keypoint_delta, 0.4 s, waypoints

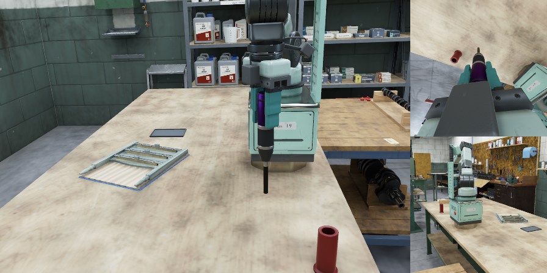R 113 223 728, 0 100 1, -46 -1 89, 34. Camera 1284, -2 33 94, 100 5 0

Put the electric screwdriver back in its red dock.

R605523403482500527518501470
